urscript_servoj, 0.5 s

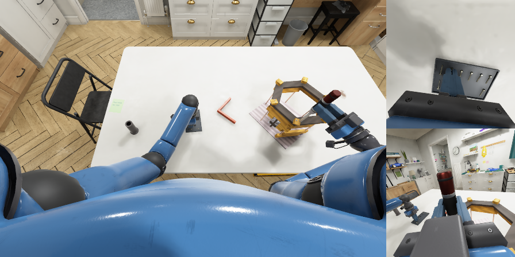R joints 68 11 103 94 -98 -65, 423 -483 338, 86 51 1, 51 -86 0, 29. L joints -25 19 75 0 -94 -59, 507 16 16, 0 1 -100, 99 10 0, 2. Torso joints 681. Base. Head 0 64. Camera 91 1 826, 44 0 -90, 0 -100 0
servoj([1.1894, 0.1969, 1.8030, 1.6456, -1.7075, -1.1312]) # right
rq_move(175) # right
servoj([-0.4414, 0.3299, 1.3110, -0.0081, -1.6420, -1.0295]) # left
rq_move(250) # left
set_torso([0.681])
set_base([0.000, 0.000, 0.0000])
set_head([0.0010, 1.1187])

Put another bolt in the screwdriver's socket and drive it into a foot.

servoj([1.1883, 0.1961, 1.7922, 1.6359, -1.7082, -1.1446]) # right
rq_move(255) # right
servoj([-0.4331, 0.3180, 1.4255, 0.0703, -1.6890, -0.9161]) # left
rq_move(255) # left
set_base([0.000, 0.000, 0.0001])
set_head([0.0038, 1.1187])
